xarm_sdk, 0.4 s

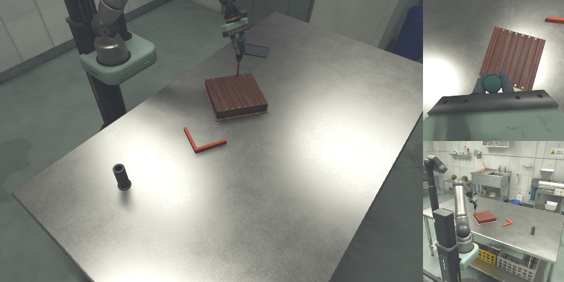R 593 280 187, 48 -12 -87, -25 -97 0, 28. Base. Camera 1251 -703 933, -42 51 -75, 76 64 0
arm.set_servo_cartesian([592.7, 279.5, 187.4, 180.0, -29.7, -14.2])
arm.set_gripper_position(217)
base.move(0.0, 0.0, 0.0)

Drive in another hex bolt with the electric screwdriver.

arm.set_servo_cartesian([591.6, 274.4, 182.9, 182.2, -29.5, -15.3])
arm.set_gripper_position(0)
